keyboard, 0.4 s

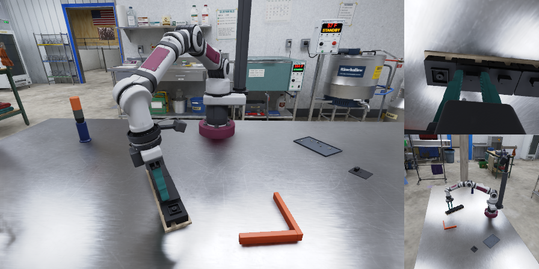R -101 329 405, 14 99 7, -40 -1 92, 26. Camera 1137, 0 40 92, 100 1 0

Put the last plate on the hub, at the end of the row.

> d42 r27 w11 q1 x4
